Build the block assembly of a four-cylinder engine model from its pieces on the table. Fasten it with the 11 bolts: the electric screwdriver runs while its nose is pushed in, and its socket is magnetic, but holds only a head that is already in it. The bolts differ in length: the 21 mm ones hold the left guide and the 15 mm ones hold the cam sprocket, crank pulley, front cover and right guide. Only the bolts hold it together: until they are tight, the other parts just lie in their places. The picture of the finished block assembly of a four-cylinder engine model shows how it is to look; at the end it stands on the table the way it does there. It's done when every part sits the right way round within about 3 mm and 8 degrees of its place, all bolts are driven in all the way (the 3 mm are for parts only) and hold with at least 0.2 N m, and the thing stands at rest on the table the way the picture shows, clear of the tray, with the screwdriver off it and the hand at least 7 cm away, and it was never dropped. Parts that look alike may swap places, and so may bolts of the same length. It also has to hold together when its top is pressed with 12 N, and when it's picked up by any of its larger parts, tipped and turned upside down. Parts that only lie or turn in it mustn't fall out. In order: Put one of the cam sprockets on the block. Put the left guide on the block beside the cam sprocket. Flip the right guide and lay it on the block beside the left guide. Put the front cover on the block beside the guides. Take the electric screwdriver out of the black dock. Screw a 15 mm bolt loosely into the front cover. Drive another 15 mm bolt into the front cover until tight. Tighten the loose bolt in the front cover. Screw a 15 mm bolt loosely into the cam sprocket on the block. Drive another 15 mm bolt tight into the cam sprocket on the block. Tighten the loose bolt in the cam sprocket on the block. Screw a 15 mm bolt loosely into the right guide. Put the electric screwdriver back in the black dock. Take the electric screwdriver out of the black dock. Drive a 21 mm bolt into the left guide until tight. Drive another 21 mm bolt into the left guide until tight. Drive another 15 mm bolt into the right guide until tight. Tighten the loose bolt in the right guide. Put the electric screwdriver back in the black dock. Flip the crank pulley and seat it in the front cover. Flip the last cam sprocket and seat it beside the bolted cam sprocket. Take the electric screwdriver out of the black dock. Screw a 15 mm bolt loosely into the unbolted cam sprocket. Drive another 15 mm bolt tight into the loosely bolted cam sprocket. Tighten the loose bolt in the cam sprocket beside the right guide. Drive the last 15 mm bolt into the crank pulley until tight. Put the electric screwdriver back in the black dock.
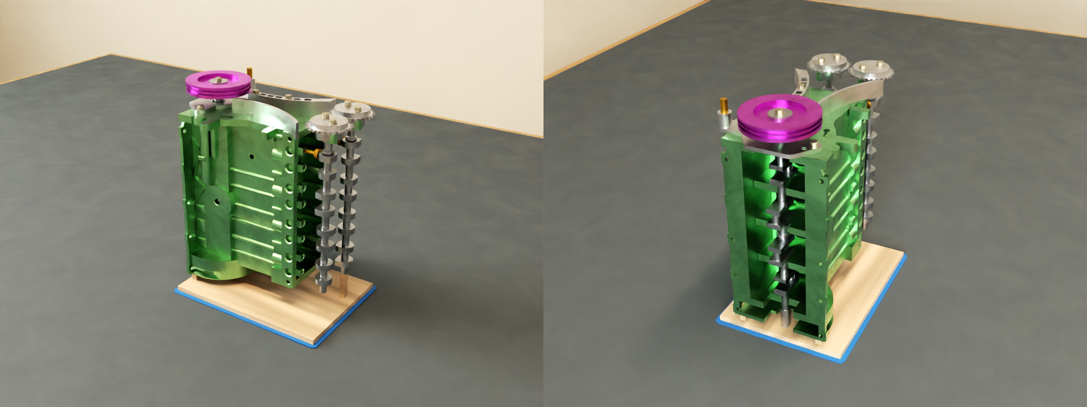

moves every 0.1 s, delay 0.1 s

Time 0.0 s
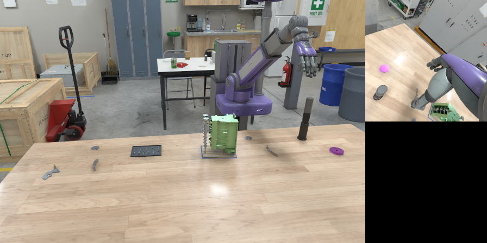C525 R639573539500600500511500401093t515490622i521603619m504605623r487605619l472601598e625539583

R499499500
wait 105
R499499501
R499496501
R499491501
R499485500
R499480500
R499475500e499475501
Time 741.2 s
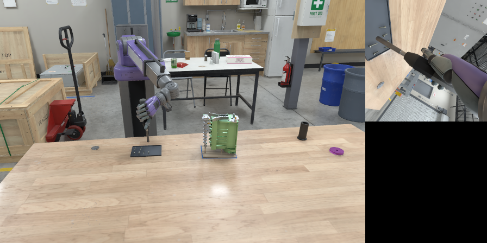C525 R438622527406533502501509400000t566596579i521546590m505537585r489534580l472542575e472594574

R477508503501516499500
R482508502501512499500
R489509502500507499500
R495506501
R498502501
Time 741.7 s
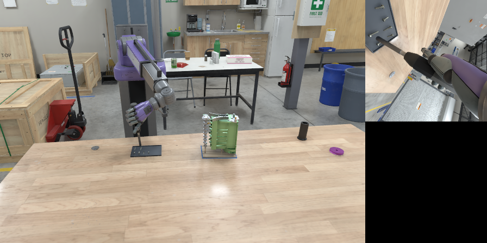C525 R430627529408533521481511402000t566596579i521546590m505537585r489534580l472542575e470598567

R499499501
hold
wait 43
R501499502500500499500
R502500503501500498500
hold
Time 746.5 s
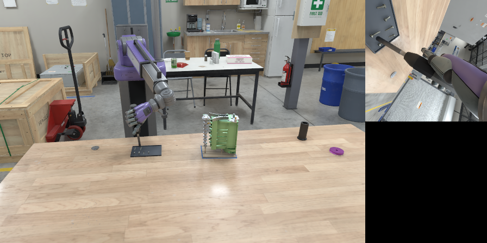C525 R430627529408533521481511402000t566596579i521546590m505537585r489534580l472542575e470598567

hold
R499499501
R499501501
R498502501
R498502501
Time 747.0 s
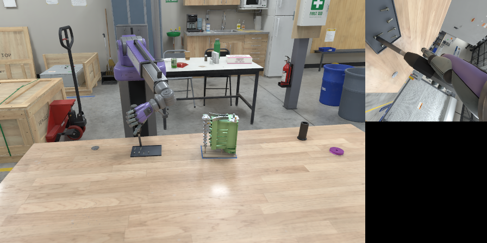C525 R431628529408534522481512402000t566596579i521546590m505537585r489534580l472542575e470598567

R498501501
R498501500
hold
hold
hold
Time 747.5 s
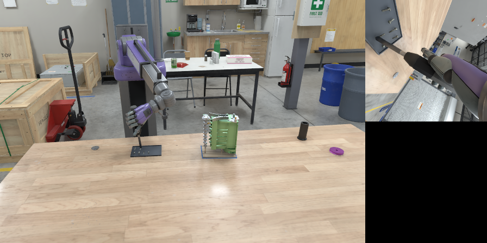C525 R430629529409534522481512402000t566596579i521546590m505537585r489534579l472542574e470599567

hold
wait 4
R500499499500495500500
R502499497499489500500
R502499496499485500500
R502499494500483500500
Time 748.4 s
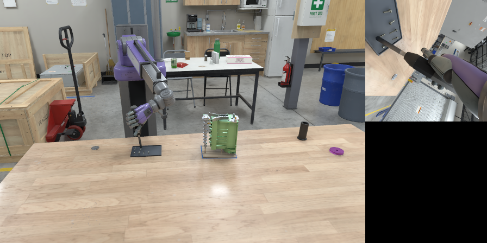C525 R431629528407534513490511401000t566596579i521546590m505537585r489534579l472542574e468599572

R502499493500483500500
R503499493500483500500
R504499493499482500500
R505499493499482500500r500499496
R506499493500482499500
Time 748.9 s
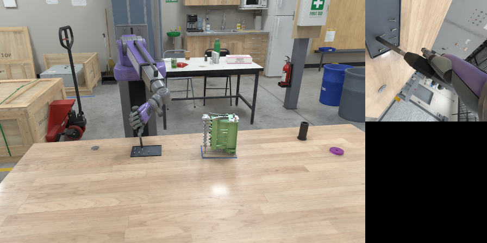C525 R433629523407534485519511403000t565596579i521546590m505537585r489534579l472542574e462598579

R507499492500483499500
R507499492499483500500
R507499492499483500500
R508499492500482499500m500499495
R509499492500482499500
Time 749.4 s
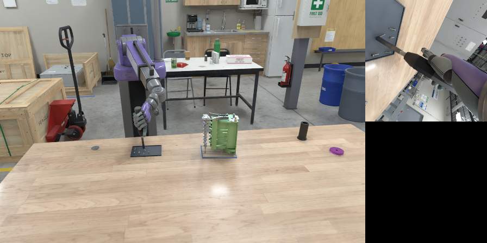C525 R437629518415533459547511412000t565596579i521546590m505537584r489534579l472542574e456598584

R509499493500483499500
R509499493500485500500
R510499492499490499500
R512499492499495499500
R513499492
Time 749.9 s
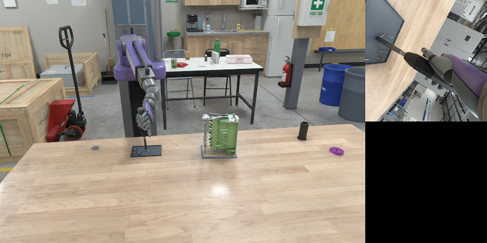C525 R443629513427534441565511425000t565596579i521546590m505537584r489534579l472542574e452598585

R513499492
R512499492
R512499493
R513499493
R513499492
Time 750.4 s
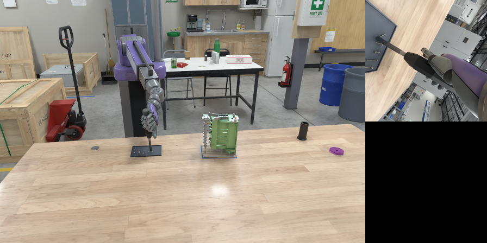C525 R450629509428534440567511426000t565596579i521546590m505537584r489534579l472542574e458598580

R512499492
R510499493
R507498495
R503499497
R501499498
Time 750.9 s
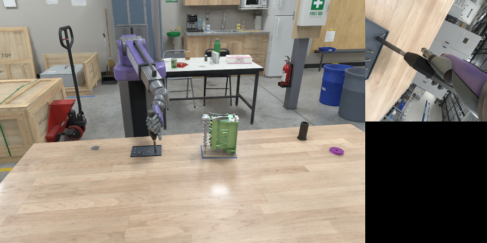C525 R455629505428534440566511426000t565596579i521546590m505537584r489534579l472542574e463599577

R500499499
R500499499
R500498499500500500500
R500499500
R500499502
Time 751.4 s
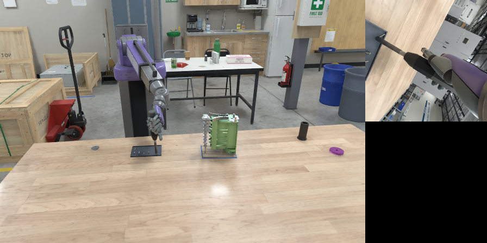C525 R456629504428534440567511426000t566596579i521546590m505537584r489534579l472542574e463598576

hold
hold
hold
hold
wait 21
R499494501500501499500
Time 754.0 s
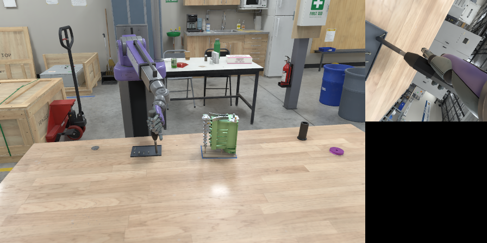C525 R456629505428534440567511426000t566596579i521546590m505537584r489534579l472542574e463599576

R499488502500502498500
R497487504501506495500
R495491506502511492500
R494495507502515489500
R494497509502517488500
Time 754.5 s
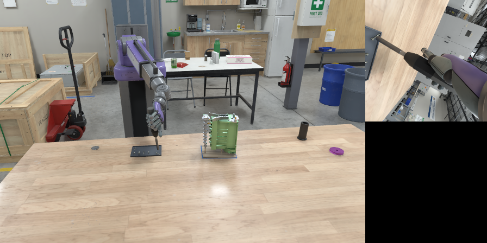C525 R455626507424542450557506418000t566596579i521546590m505537584r489534579l472542574e465594576

R494499509503517487500
R494500509504516487500
R494502509504516488500
R494503510504516488500
R494504510504516488500
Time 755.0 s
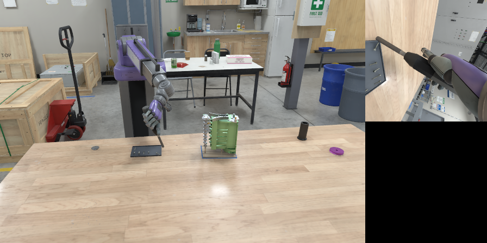C525 R452628511424558472535502407000t566596579i521546590m505537584r489534579l472542574e468590573

R494505510505516487500
R493506510505516487500
R492506511506516487500
R492507512506516488500
R492508512506516488500
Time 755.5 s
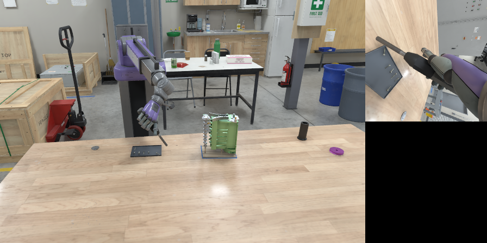C525 R449633518435576500507506400000t566596579i521546590m505537584r489534579l472542574e467586568

R491509512505516488500
R489508512505516488500
R488508512506516488500
R488508513506516488500
R488508514506516489500
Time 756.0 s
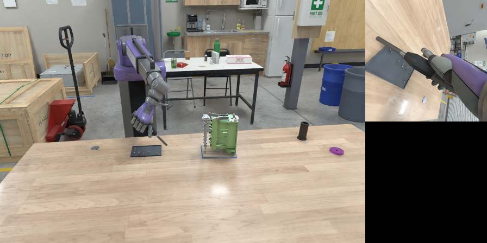C525 R445639525454586523482516403000t566596579i521546590m505537584r489534579l472542574e461585564

R488508514506517489500
R489508514505517489500
R488509515505517489500
R488509516506516489500
R488509515506516489500
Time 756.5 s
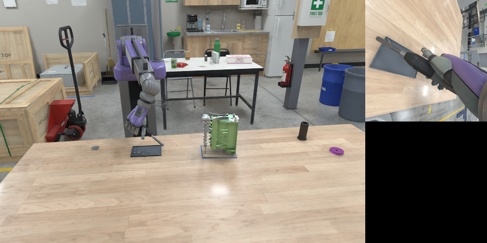C525 R440645533480589541459531414000t566596579i521546590m505537584r489534579l472542574e451586561

R488509515505516489500
R488510515505517489500
R489511514505517489500
R490511512505516489500
R492510511505515489500
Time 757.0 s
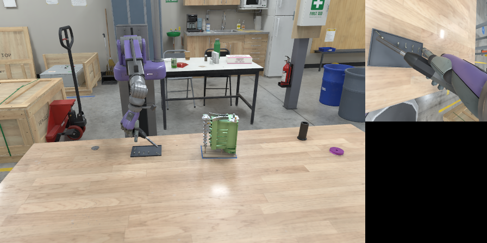C525 R437651540510586551444547431000t565596579i521546590m505537584r489534579l472542574e439589560

R494509509504514489500
R496509505502510491500
R499510502
R500507500
R500503500
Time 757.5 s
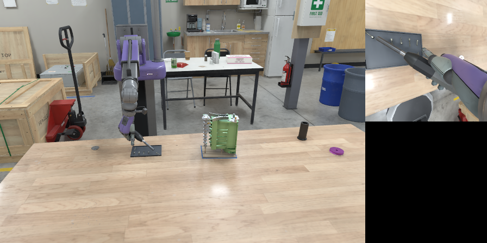C525 R436656542527581552442556442000t565596579i521546590m505537584r489534579l472542574e432593559

hold
hold
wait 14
R499500500
R499503500
R499504500
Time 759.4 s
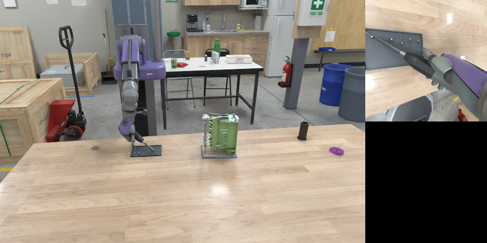C525 R436657542526581552442556441000t565596579i521546590m505537584r489534579l472542574e432594559

R500502500499501500500
hold
R499499501499500500500
hold
R499498501
